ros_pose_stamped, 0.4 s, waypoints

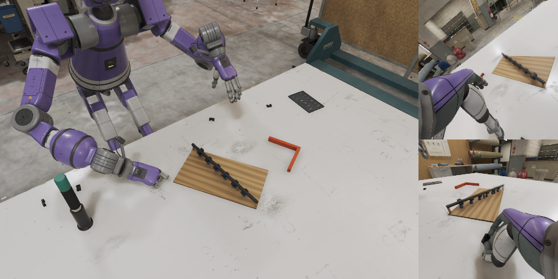R 562 -87 763, -29 48 -83, 86 50 -1, 8, tips 18 31 106, 18 63 108, 6 45 63, -10 43 56. L 500 262 948, 0 0 -100, -100 0 0, 96, tips 15 12 123, 21 -106 124, 4 -106 125, -13 -107 122. Base. Camera 1214 -354 1596, -57 44 -69, 61 80 1
right_pose: {position: {x: 0.5616, y: -0.0871, z: 0.7631}, orientation: {x: -0.478, y: -0.829, z: -0.141, w: 0.254}}
right_gripper: {position: 0.0081}
right_thumb: {thumb_x: 0.0176, thumb_y: 0.0309, thumb_z: 0.1063}
right_index: {index_x: 0.0177, index_y: 0.0631, index_z: 0.1076}
right_middle: {middle_x: 0.0064, middle_y: 0.0450, middle_z: 0.0626}
right_ring: {ring_x: -0.0102, ring_y: 0.0427, ring_z: 0.0559}
left_pose: {position: {x: 0.5003, y: 0.2617, z: 0.9481}, orientation: {x: -0.707, y: 0.707, z: 0.001, w: 0.001}}
left_gripper: {position: 0.0960}
left_thumb: {thumb_x: 0.0150, thumb_y: 0.0120, thumb_z: 0.1231}
left_index: {index_x: 0.0211, index_y: -0.1057, index_z: 0.1242}
left_middle: {middle_x: 0.0040, middle_y: -0.1062, middle_z: 0.1253}
left_ring: {ring_x: -0.0126, ring_y: -0.1069, ring_z: 0.1215}
base: {forward: 0.0000, left: 0.0000, turn_left: 0.000}

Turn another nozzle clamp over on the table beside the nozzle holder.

right_pose: {position: {x: 0.5616, y: -0.0872, z: 0.7590}, orientation: {x: -0.479, y: -0.829, z: -0.141, w: 0.253}}
right_gripper: {position: 0.0000}
right_thumb: {thumb_x: 0.0177, thumb_y: 0.0373, thumb_z: 0.1036}
right_index: {index_x: 0.0187, index_y: 0.0581, index_z: 0.1048}
right_middle: {middle_x: 0.0064, middle_y: 0.0447, middle_z: 0.0632}
right_ring: {ring_x: -0.0102, ring_y: 0.0420, ring_z: 0.0561}
left_pose: {position: {x: 0.5001, y: 0.2612, z: 0.9489}, orientation: {x: -0.707, y: 0.707, z: 0.000, w: 0.000}}
base: {forward: -0.0007, left: -0.0008, turn_left: 0.000}
